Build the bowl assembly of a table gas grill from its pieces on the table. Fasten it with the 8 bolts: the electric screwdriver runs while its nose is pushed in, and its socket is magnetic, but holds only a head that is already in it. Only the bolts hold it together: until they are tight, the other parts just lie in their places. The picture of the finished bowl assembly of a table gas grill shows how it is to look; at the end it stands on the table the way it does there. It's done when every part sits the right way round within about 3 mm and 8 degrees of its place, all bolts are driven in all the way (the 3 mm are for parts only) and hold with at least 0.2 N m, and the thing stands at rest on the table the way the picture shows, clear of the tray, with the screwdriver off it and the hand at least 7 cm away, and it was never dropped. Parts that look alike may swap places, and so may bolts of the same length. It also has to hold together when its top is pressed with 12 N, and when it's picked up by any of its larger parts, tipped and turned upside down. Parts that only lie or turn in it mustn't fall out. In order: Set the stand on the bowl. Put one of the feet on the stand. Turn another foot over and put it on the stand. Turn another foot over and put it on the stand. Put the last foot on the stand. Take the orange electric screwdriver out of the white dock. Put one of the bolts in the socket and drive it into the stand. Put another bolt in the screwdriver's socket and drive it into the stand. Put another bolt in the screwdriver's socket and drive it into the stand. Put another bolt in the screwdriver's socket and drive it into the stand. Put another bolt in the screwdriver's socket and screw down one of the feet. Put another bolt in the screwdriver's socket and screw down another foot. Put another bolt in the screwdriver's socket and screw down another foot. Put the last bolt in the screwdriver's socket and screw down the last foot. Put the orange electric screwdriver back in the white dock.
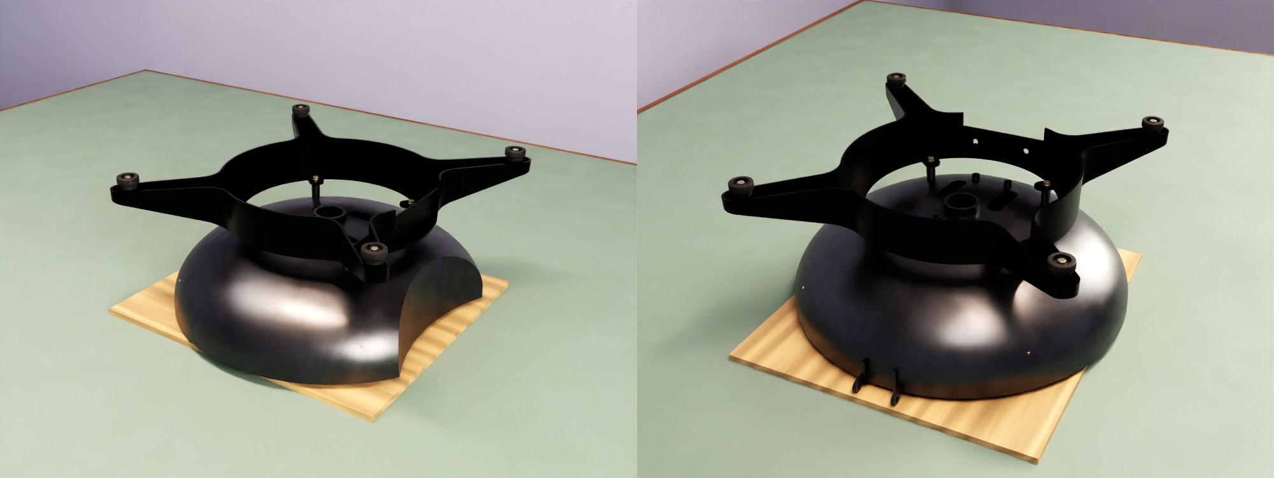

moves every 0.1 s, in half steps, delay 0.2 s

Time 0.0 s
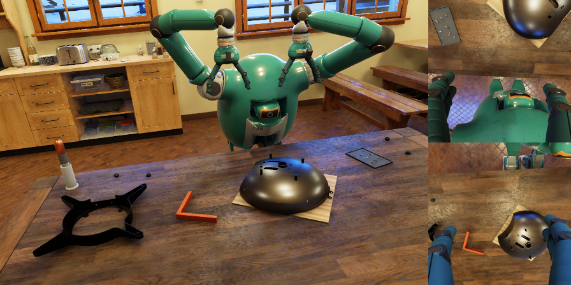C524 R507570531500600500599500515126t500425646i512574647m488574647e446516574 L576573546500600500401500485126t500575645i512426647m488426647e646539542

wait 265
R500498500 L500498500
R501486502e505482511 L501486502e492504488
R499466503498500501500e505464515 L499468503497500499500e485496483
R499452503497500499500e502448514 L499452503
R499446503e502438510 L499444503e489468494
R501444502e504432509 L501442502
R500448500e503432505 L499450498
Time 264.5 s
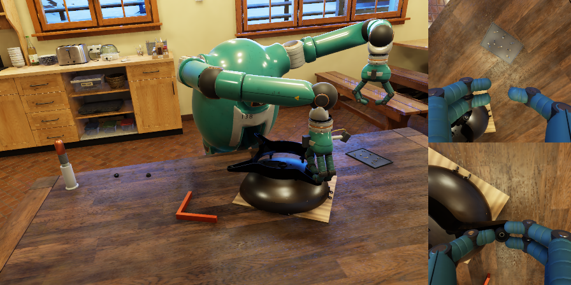C524 R563616439500600500515500401011t500486629i512514630m488514630e496551471 L634592516500600501581500441022t500520629i512481631m488481631e659536586

hold
hold
hold
hold
R499500498
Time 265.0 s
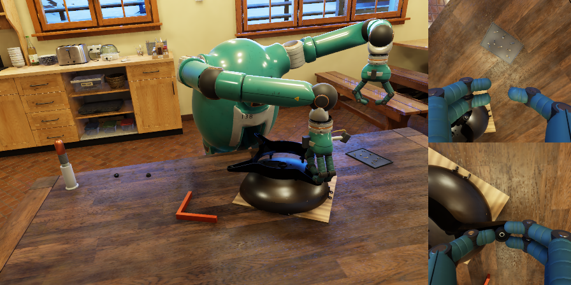C524 R563616439500600500516500401011t500486629i512514630m488515631e496551471 L634592516500600501581500441022t500520629i512481631m488481631e659536586

R498502496
hold
R500502500
hold
Rt500502499m500498499
Rt500501500i500499500m500499500
Rt500499500i500501500m500501500
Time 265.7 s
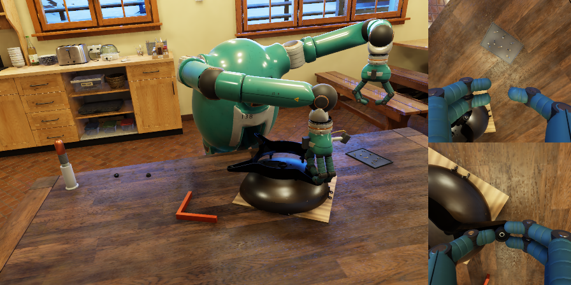C524 R563617438500600500516500401011t500486629i512514630m488515631e496551471 L634592516500600501581500441022t500520629i512481631m488481631e659536586

Rt500497500i500503500m500503500
hold
Rm500502500
Rt500498500
hold
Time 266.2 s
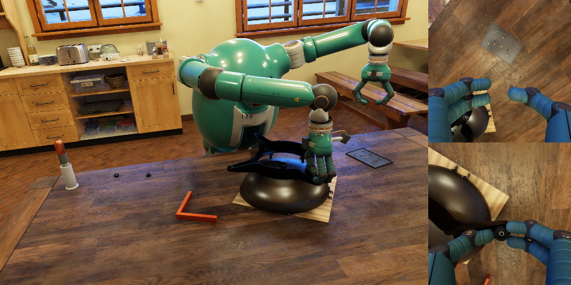C524 R563617438500600500516500401016t500483629i512517630m488517631e496551471 L634592516500600501581500441022t500520629i512481631m488481631e659536586

Ri500500501
hold
hold
Rt500499500
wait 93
Rt500497501i500503500m500503500
hold
Rt500498500
hold
hold
hold
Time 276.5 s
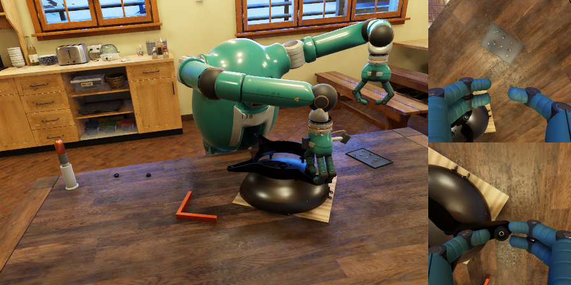C524 R563617438500600500516500401025t500479629i512520631m488521631e496551471 L634592516500600501581500441022t500520629i512481631m488481631e659536586

R500492500
R500474500
R486458504
R465450510500502500500
R440460517500504500500
R420478522500506500500e406472488
R406492526500506500500t500499500i500501500
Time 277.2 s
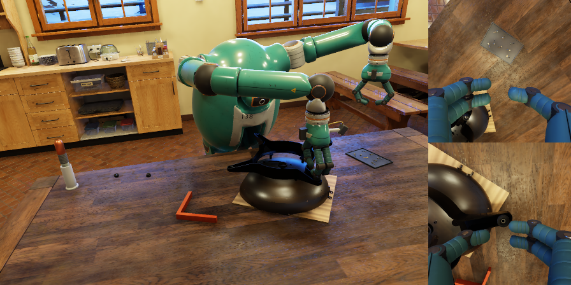C524 R560609439500600500515500401025t500479629i512520631m488521631e491547470 L634592516500600501581500441022t500520629i512481631m488481631e659536586

R402498526500506500500
R403498525502506499500
R405500524503506501500
R403498525501506502500
R403498523501506502500e407484527
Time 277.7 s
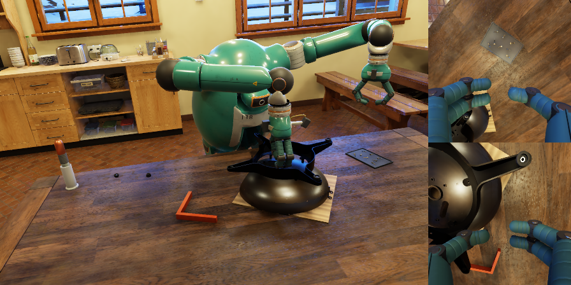C524 R535606446501600499510499400026t500478629i512521631m488521631e464542469 L634592516500600501581500441022t500520629i512481631m488481631e659537586

R403500523503506501500
R404498522503506501500
R404500522502506499500
R404500522500506500500
R403504525501506502500
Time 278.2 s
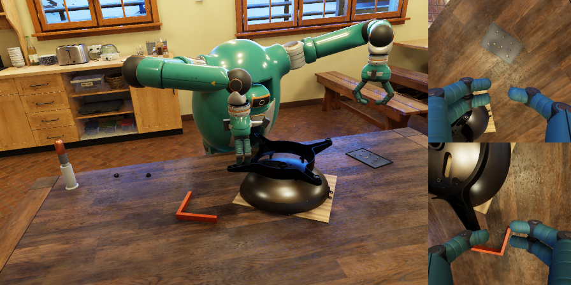C524 R509606452500600500504500400026t500478629i512521631m488521631e439539477 L634592516500600501581500441022t500520629i512481631m488481631e659537586

R405510524501506502500
R409524522501506502500m500501500
R414540520500506500500
R421554519502506499500
R426560521502506499500
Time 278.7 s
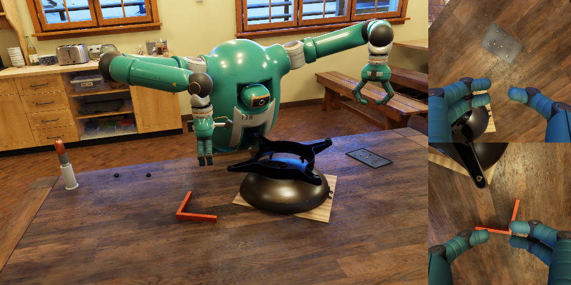C524 R484608458500600499498499400026t500478629i512521631m488521631e418537492 L634592516500600501581500441022t500520629i512481631m488481631e659537586

R427564523500506500500
R426564521498506501500
R433560518500506500500t500499500i500501500
R445550514
R459538510501504502500
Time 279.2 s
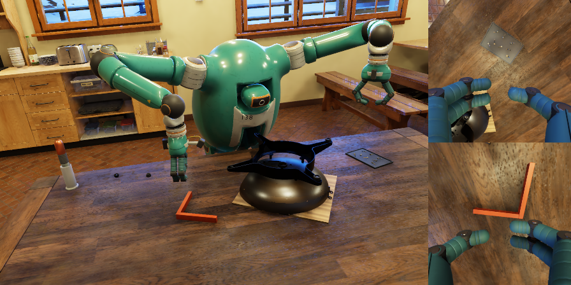C524 R463624464500600500493500400026t500478629i512521631m488522631e407537505 L634592516500600501581500441022t500520629i512481631m488481631e659537586

R472524506
R486512504
R495504503
hold
hold
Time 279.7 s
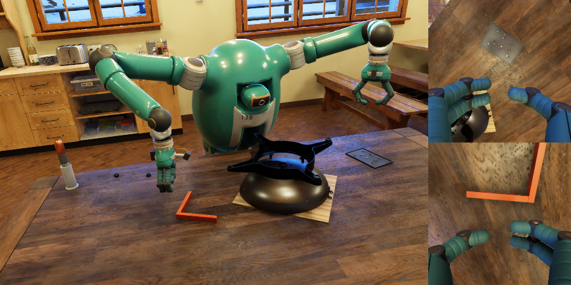C524 R453633466500600500490500401028t500477629i512522631m488522631e405536509 L634592516500600501581500441022t500520629i512481631m488481631e659537586

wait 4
B494501494
B481503480
R499498503 B466506462
B453508449
B447509443
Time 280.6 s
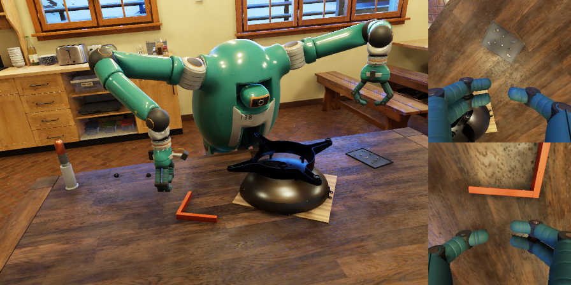C524 R449634470500600501487501401028t500477629i512522631m488522631e402536515 L632592515500600501579501439022t500520629i512481631m488481631e658537586

B447510442
B455509449
R503500497500500500500 B467506463
B483503481
hold
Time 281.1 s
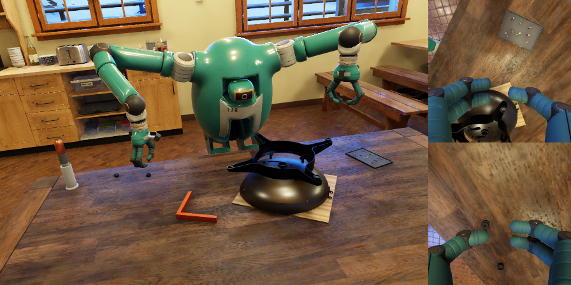C524 R422633515500600500468500405028t500477629i512522631m488522631e385536566 L610592523500600501565500424022t500520629i512481631m488481631e650537585

hold
R501502497
hold
hold
hold
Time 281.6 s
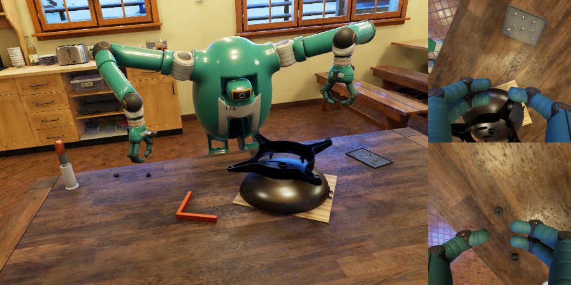C524 R419634521500600500464500407028t500477629i512522631m488522631e384536575 L607592523500600501563501422022t500520629i512481631m488481631e649537584

hold
hold
hold
hold
hold
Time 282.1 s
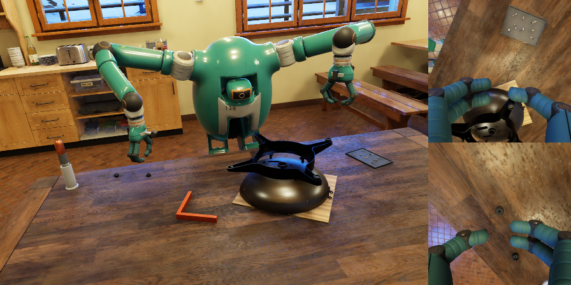C524 R419633521500600500464500407028t500477629i512522631m488522631e384536575 L607592523500600501563500422022t500520629i512481631m488481631e649537585

hold
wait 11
R500506500
R502514499
R504528500
R508540498
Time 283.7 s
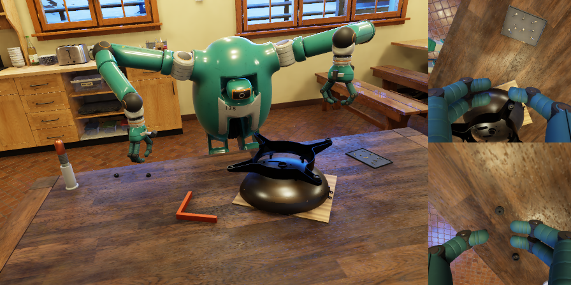C524 R419634522500600500464500407028t500477629i512522631m488522631e384536575 L607592523500600501563500422022t500520629i512481631m488481631e649537585

R510548498
R512552497
R508550498
R502542499
R497530499
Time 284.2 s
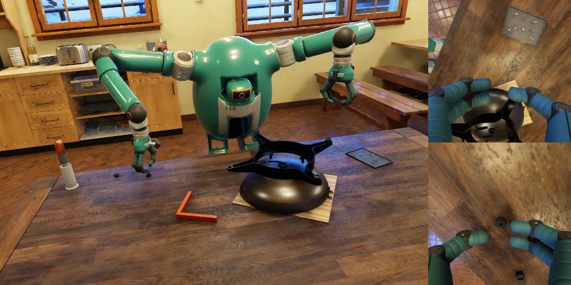C524 R422646521500600500464500407028t500477629i512522631m488522631e385541568 L607592523500600501563500422022t500520629i512481631m488481631e649537585

R500518500
R500510500
hold
hold
hold
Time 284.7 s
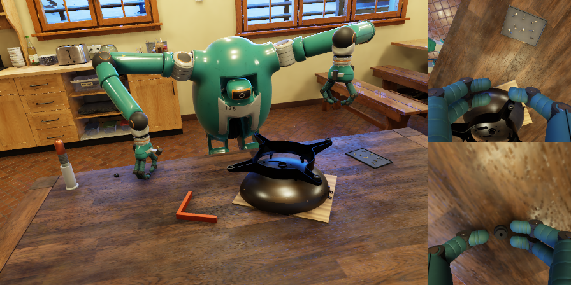C524 R421652521500600500464500407028t500477629i512522631m488522631e385544565 L607592523500600501563500422022t500520629i512481631m488481631e649537585

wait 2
R500502500
R500504500
R500504500
R500504500
R500504500
R501506502
R500500500m500501500
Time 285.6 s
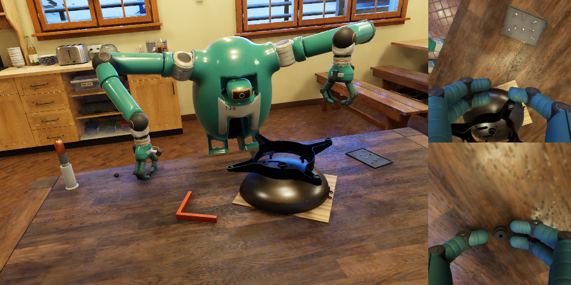C524 R421653521500600500464500407028t500477629i512522631m488521631e386545564 L607592523500600501563500422022t500520629i512481631m488481631e649537585

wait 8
Rt500503500i500498500m500498500
R501496502t500502500i500499500m500499500
R501490502t500503499i500497499m500497499
R501490502t500503499i500497499m500497499
hold
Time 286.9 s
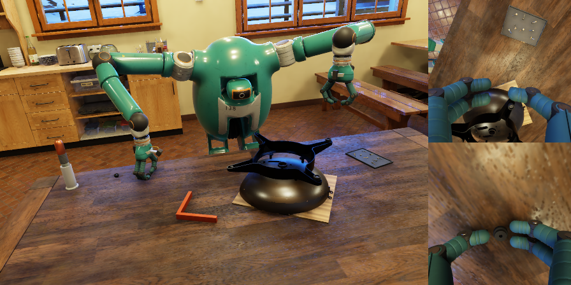C524 R421653521500600500464500407025t500479629i512521631m488521631e385545564 L607592523500600501563500422022t500520629i512481631m488481631e649537585

Rt500503499i500498499m500498499
Ri500498499m500498499
Rm500498500
Rt500501500i500498500
Rt500502500m500498500
Rt500501500m500499500
Rt500502500i500498500m500498500
hold
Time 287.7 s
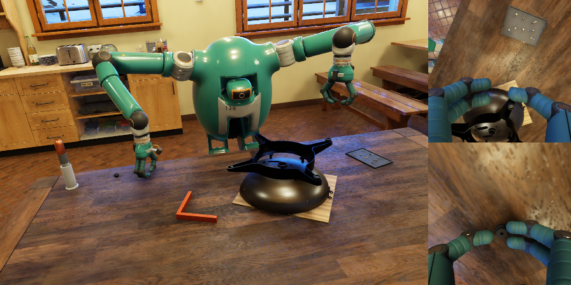C524 R422651521500600500464500407015t500484628i512516629m488516629e385544565 L607592523500600501563500422022t500520629i512481631m488481631e649537585

Rt500502500i500498500m500498500
Rt500502500i500498500m500498500
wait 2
Rt500502500i500498500m500499500
Rm500498500
Rt500502499
Rt500501499
Rt500502500i500498500m500498500
hold
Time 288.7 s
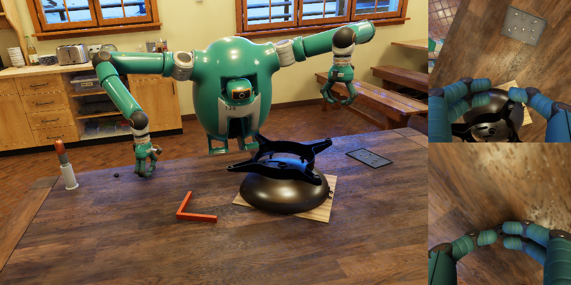C524 R422651521500600500464500407007t500488628i512512629m488512629e385544565 L607592523500600501563500422022t500520629i512481631m488481631e649537585

hold
Ri500498499m500498499
Rt500502499
Rm500497499
hold
hold
hold
Ri500498499
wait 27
R500500500
R500488500 L490498498500498504500
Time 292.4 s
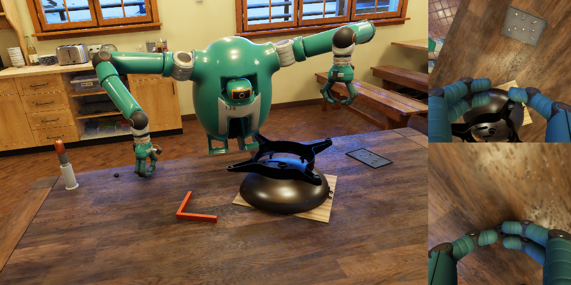C524 R422651521500600500464500407006t500489628i512511630m488512630e385544565 L607592523500600501563500422022t500520629i512481631m488481631e649537585

R503472497501500497500 L475496494499496512500
R516456491503504488500 L456498490497494521500
R531448486504508476500 L440500486496490530500t500501500i500499500
R542446481505510469500 L431498483496488535500
R548450480508512465500 L428496483497488537500
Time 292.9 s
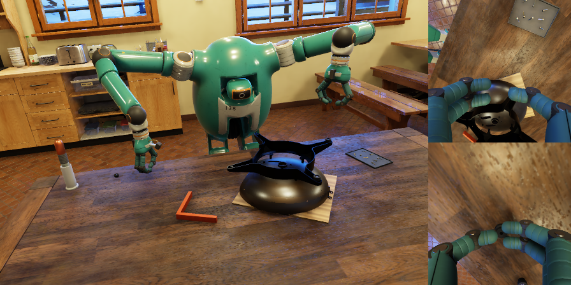C524 R424644520506600501463504407005t500489628i512511630m488512630e385542567 L599591522489599499565507424022t500520629i512481631m488481631e649537584

R551450477509512463500 L426498483497488537500
R551450477509512463500 L428496483497488537500m500499500
R554450478511512462500 L428498483500490538500
R555450477511512462500 L426498483501490539500
R555452477512512464500 L427500481501490539500e497518488
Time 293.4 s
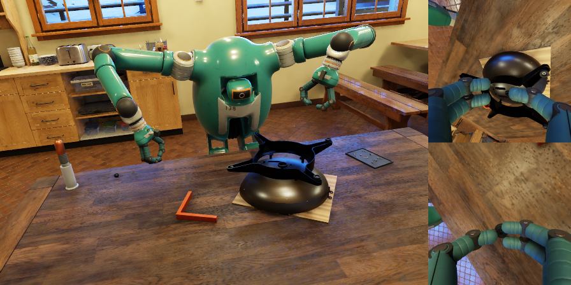C524 R438630515538592506457524413005t500489628i512511630m488511630e385540569 L579590517457590494568527432023t500521629i512480631m488480631e648541581

R554454478514510463500 L430500482500490538500t500501501i500499500
R553456480514510463500 L429498480500490538500
R554462484516510462500 L425504482504490538500t500501500
R554456479514510463500i500497500 L427498481502492539500
R552456478516508464500 L430502482502492539500m500499500
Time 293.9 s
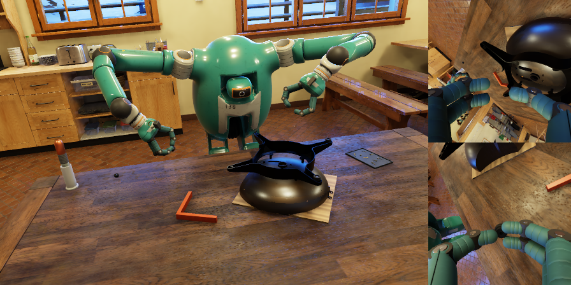C524 R454617509568573511461548422005t500489628i512511630m488511630e386541564 L558590512429570490560551438025t500521630i512480631m488480631e647547577

R544464482514506469500t500503499e504528480 L440502486503494531500
R535472486511504475500m500497499e498540490 L453500489503496525500e491532480
R528476489509504481500e494550496 L459500492502496523500
R527468487508504479500 L458492491501496522500e489528485
R540472486514504474500i500497498e498572492 L445506490505496526500
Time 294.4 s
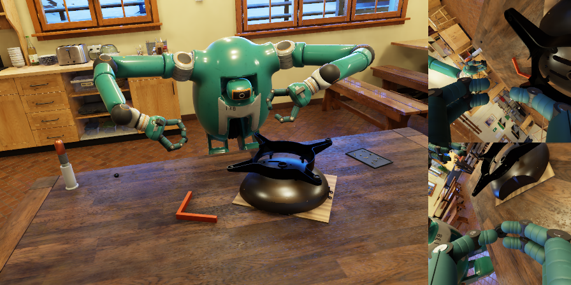C524 R466606504586549514473567431005t500489629i512510631m488511630e388548559 L542589507413547487546569443026t500522629i512479631m488479631e644559570

R549452477514504467500 L432488481503496534500t500501500i500499500
R553470482521504464500 L426516483509498538500
R556450479518504463500 L426496479505496540500
R560458481517504466500 L425502482506496537500
R563460484516502468500 L425502482504498533500
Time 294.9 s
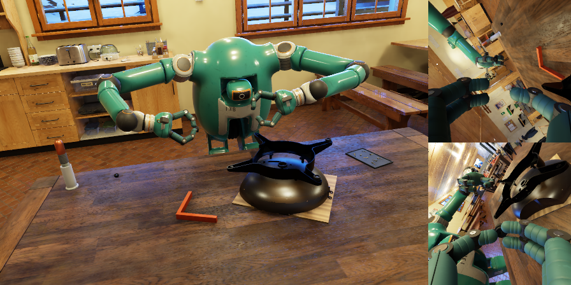C524 R478595499596522516491581442005t500489629i512510630m488511630e388566556 L525588503403521486525581448027t500522629i512479631m488479631e638573563

R562472491511500477500e536570483 L432502485504500522500
R556486498505500487500e532556488 L444502488501500513500
R543494502 L459500492
R528504503e514526496 L474508496
R514496502 L487498500
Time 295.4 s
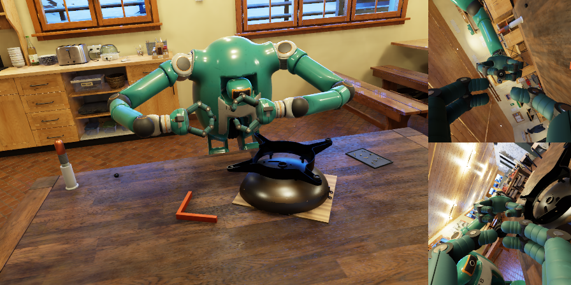C524 R494587497599500516508586450005t500489629i512510630m488511630e396585551 L507587499401500485507587450027t500523629i512478631m488479631e623591557

R504500500502502499500
R500502500
R500502500500500500500
R500500500
hold
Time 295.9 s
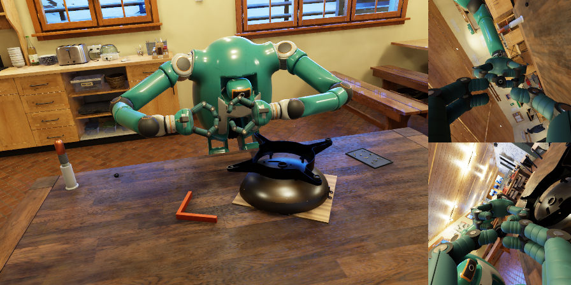C524 R496587497599500515508587451005t500489629i512510630m488511630e398589551 L505588499401500485507587450027t500523629i512478631m488479631e620592555

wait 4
L497500497501500502500
L491500495500500504500
L486502493500502509500
L481504493499504512500
L477502493497504512500
L475502494498504510500
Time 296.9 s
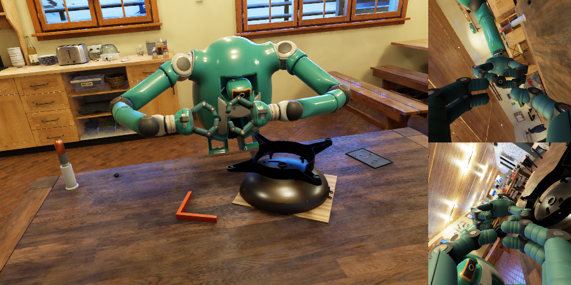C524 R496587497599500515508587451005t500489629i512510630m488511630e398589551 L503588498401497486504587450027t500523629i512478631m488479631e618595555

L478500495499502507500
L481500498
L487500500
L491500500
L496500500
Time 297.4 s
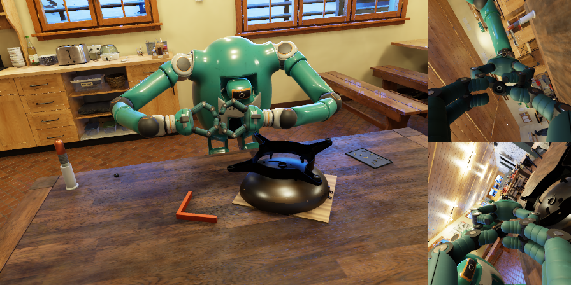C524 R496587497599500515508587451005t500489629i512510630m488511630e398589551 L497588497401489489496586449027t500523629i512478631m488479631e610601554

hold
hold
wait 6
L495500498
L490500498t500499501i500502500m500501500
Lt500498499i500502499m500502499
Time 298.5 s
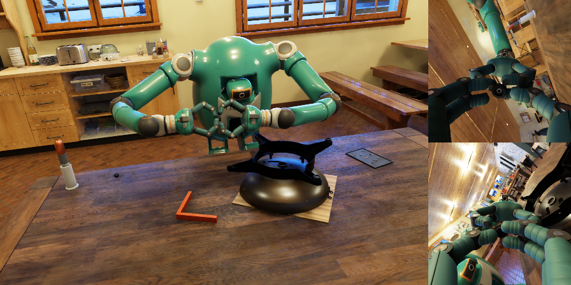C524 R496587497599500515508587451005t500489629i512510630m488511630e398589551 L496588497401489488496586449027t500523629i512478631m488479631e609601554

L496500500t500496499i500503499m500503499
Rt500504498 Lt500497499
Lt500497499i500502499m500503499
Li500502499
L500498500t500498500
Li500501500
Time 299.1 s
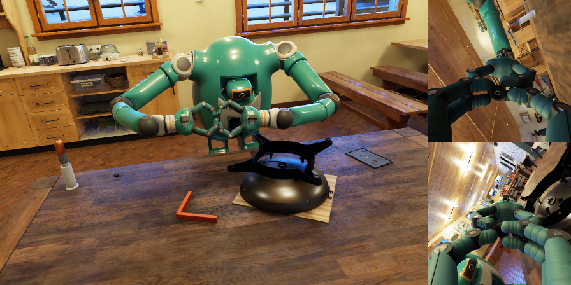C524 R496587497599500515508587451005t500488629i512510630m488511630e398589551 L495588496401489488496586449020t500519628i512482630m488482630e608601553

Lt500498500i500502500m500502500
Lt500499500i500501500m500501500
Lt500498500i500502500m500502500
Li500502500
Lt500498500m500502500
Lm500501500
Lt500498500i500501500m500501500
Li500502500m500502500
Lt500498500
Lt500498500
Lt500497500
Li500502499m500502499
hold
Li500503499
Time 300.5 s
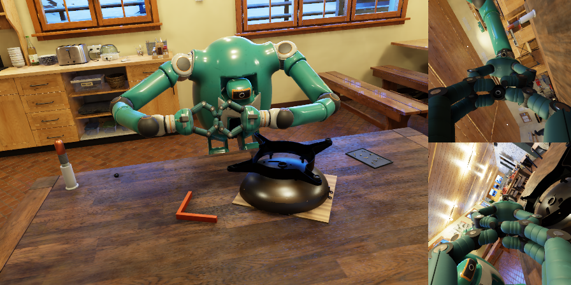C524 R496587497599500515508587451005t500488629i512510630m488511630e398589551 L495588496401489488496586449012t500515628i512486630m488486630e608601553

hold
Lt500497499
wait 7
Rt500503498i500498499m500498499
Rt500500499i500501500m500500499
Rt500498500i500503500m500502500
Ri500503501
Rt500498501i500504502m500503501
Rt500497501i500505502m500504501
Rt500496500i500508502m500506501
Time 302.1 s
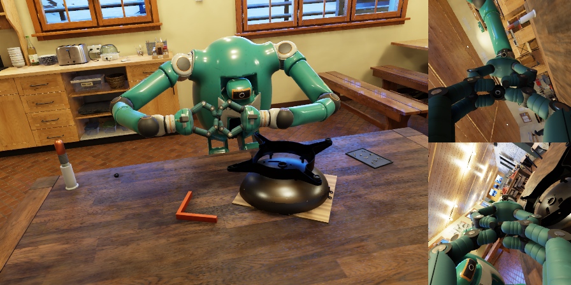C524 R496587497599500515508587451007t500487629i512511629m488512630e398589551 L495588496401489488496586449011t500515628i512486630m488486630e608601553

Ri500508502m500506501 Lm500502500
Ri500507502m500505501
Rt500498500i500507502m500505501
Rt500497500i500508501m500506500
Lm500503499
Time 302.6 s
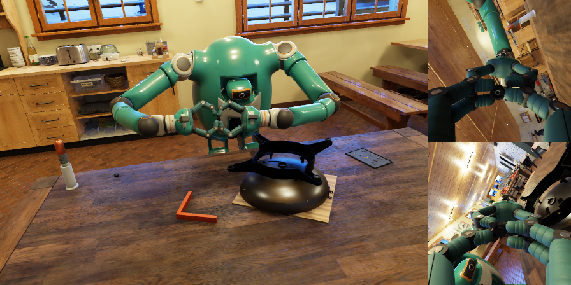C524 R496587497599500515508587451017t500483629i512517630m488517631e398589551 L495588496401489488496586449011t500514628i512486630m488486630e608601553

Ri500506501
Rm500503501
R491500500i500502501m500502501e500508504 L512502501
R477500497m500501501e498514510 L526504504497500497500
R461498496500500504500i500498500m500498500e495510513 L537508509488500484500
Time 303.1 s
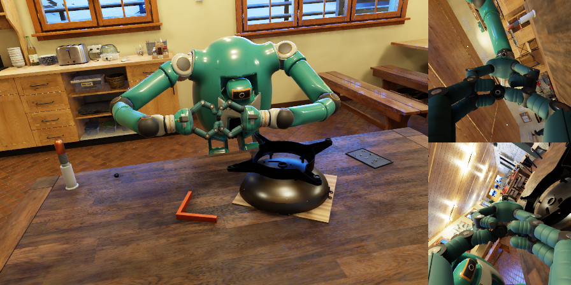C524 R496587497599500515508587450025t500480629i512523630m488522630e398589551 L495588496401489488496586449011t500514628i512486630m488487630e608601553

R449496495497500512500i500496500m500497500e491502515 L543510517476500467500
R448498497496500524500m500497500e487488510 L542510525468502455500i500502500
R453502499496500535500e485474505 L538512529466504450500
R461502502495500542500 L530510528465508448500
R466500503492500545500 L530510526465512448500
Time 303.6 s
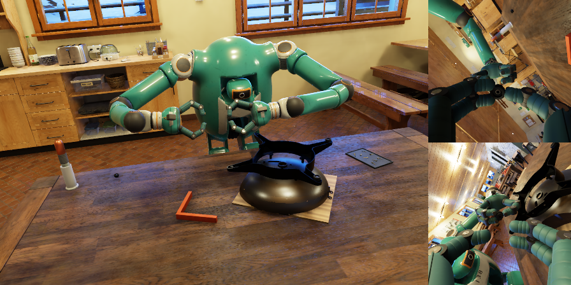C524 R484587496598513515497586449023t500480629i512520631m488520631e396590554 L505591501401512489517573434011t500515628i512486630m488487630e620589553

R470502503492498545500 L530512526465516448500
R473500504492498545500 L530510526467520447500
R474502505494500545500 L530510526469522448500
R474502505494500545500 L530510526472526449500
R476500505492500545500 L530510526474530448500
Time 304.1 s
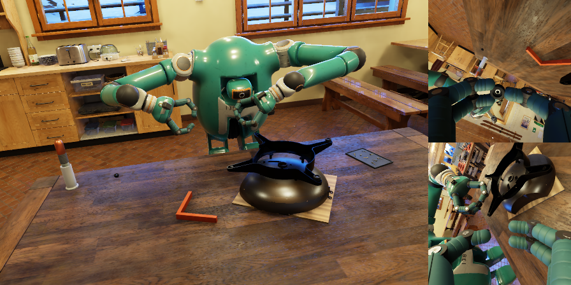C524 R476589497584552514463574443023t500480629i512520631m488519631e391573554 L514595508416554490532534412011t500514628i512486630m488487630e627557551

R476500505492500545500 L527512525476532447500
R476502505492500545500 L525514526480534447500
R476502505493500547500 L527514525483536448500m500502499
R478502506493500547500 L527514525485538449500
R478502504492500545500 L525514526488538450500
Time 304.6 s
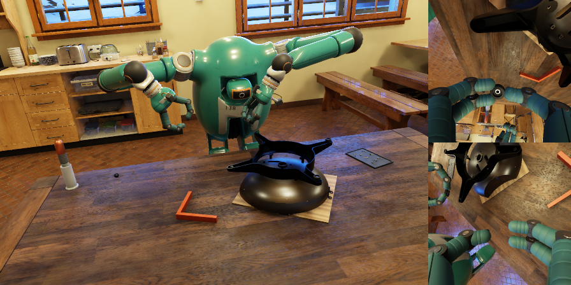C524 R468590498555583509437548439023t500480629i512520631m488519631e391560551 L522599515448585495512501401011t500514628i512486631m488487630e621539549

R476504505492500545500 L525516526493540452500
R477504506494500545500e520480476 L528520527498542453500
R480504505494500540500 L523520522499536459500
R484502503495500533500 L516520517500528467500
R490502502496498524500 L508524512502516479500i500503498
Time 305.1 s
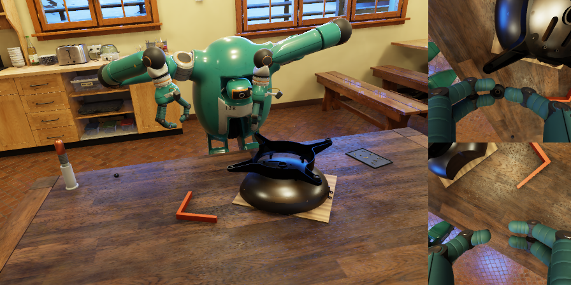C524 R461592500516599503423514438023t500480629i512520631m488519631e396554545 L531604522489599499474496404011t500514628i512486631m488487630e609530544

R494502501498498514500 L501524506501506493500
R498500501499500507500 L501516502
L500506500i500502499
hold
hold
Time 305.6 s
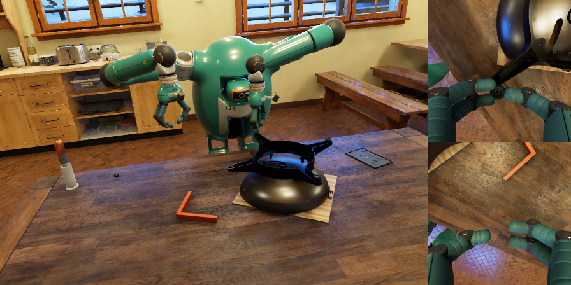C524 R458592500500600500422500437023t500480629i512520631m488519631e399553541 L533609524500600500464501407010t500514628i512486630m488487630e602531541

hold
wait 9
L500504500502500499500
L500512500506500499500
L501520502509500500500
L501524502511500499500
